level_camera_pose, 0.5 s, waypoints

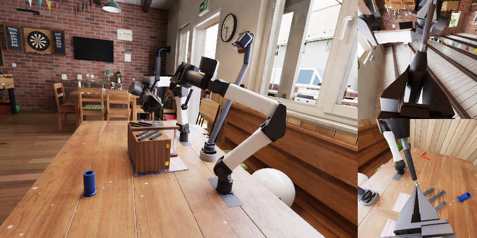R -78 166 919, 49 43 -76, -74 -26 -62, 1. L -18 43 901, -59 -17 79, -75 -26 -61, 34. Camera 483, 2 24 97, 100 -7 0
R481542480549543424426474438001 L495511475441483579425474439034

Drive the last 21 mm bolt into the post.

R481541480550542424426476438000 L494512476441485579425475439023
